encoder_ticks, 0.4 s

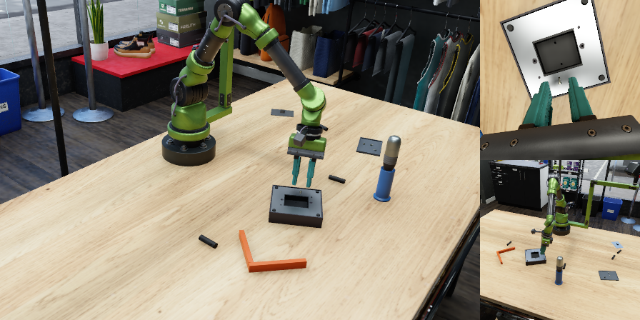R joints 9 27 19 110 -43 52 -99, 412 -2 66, 8 -20 -98, -92 -40 0, 27. Camera 931 -1023 732, -51 72 -48, 80 60 5
2156,2356,2261,3301,1554,2639,926,27

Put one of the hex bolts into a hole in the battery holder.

1881,2381,2106,3359,1206,2712,1304,27
